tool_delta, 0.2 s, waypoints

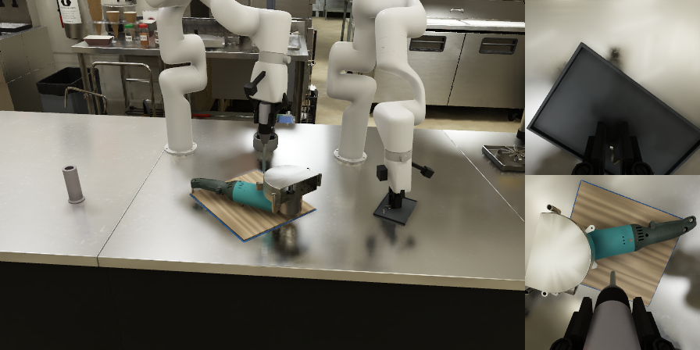R 18 404 1083, -10 98 -17, -84 1 54, 38. L 423 644 1037, 14 99 1, 6 0 -100, 13. Camera 674, 1 48 88, 100 -3 0

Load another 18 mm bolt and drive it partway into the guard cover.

R500500499500500500462 L500500500500500500494
